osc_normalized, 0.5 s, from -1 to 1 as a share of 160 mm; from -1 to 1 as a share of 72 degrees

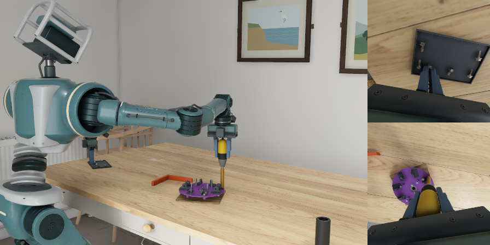R 553 -365 168, 1 0 -100, 41 -91 1, 36. L 508 456 15, 0 0 -100, -44 -90 0, 4. Base. Camera -783 -1405 543, 72 68 -14, 68 -73 0

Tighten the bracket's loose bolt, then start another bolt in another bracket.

[-0.006, 0.024, 0.230, 0.000, 0.000, 0.000, 1.00, -0.010, -0.228, 0.199, -0.080, 0.017, -0.090, 1.00, 0.000, 0.000, 0.000]
